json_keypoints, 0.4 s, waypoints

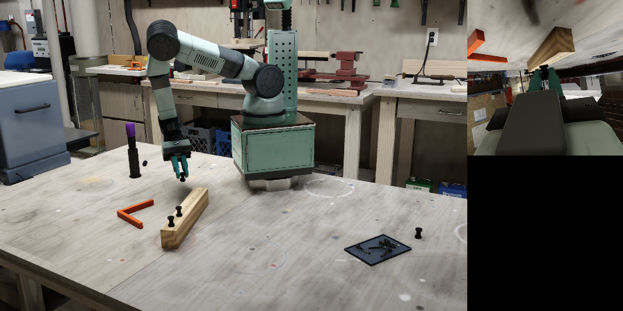R 93 -336 105, 81 8 -58, -9 100 0, 17. Camera 1541 -449 627, -93 19 -31, 21 98 -3
{"arm": {"points": [-3.9, -344.8, 175.0, 94.9, -353.9, 105.1, 91.5, -317.2, 105.2]}}

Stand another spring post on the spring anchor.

{"arm": {"points": [22.2, -327.0, 150.9, 131.0, -311.5, 101.7, 126.5, -292.0, 101.8]}}
